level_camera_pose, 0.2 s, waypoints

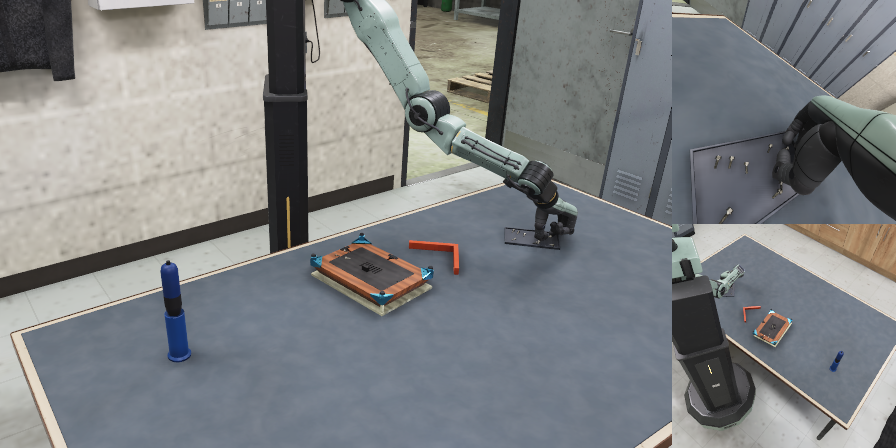R 610 836 1611, 1 100 7, 86 -4 52, 2, tips 22 41 128, 24 72 131, 8 53 90, -14 49 80. Base. Camera 836, 0 44 90, 100 -1 0
R652709653501600507586496552002t500500500i500500500m500500500r500500500 B500500500

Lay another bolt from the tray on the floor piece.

R652710653501600507586496552000t500502501i500498500
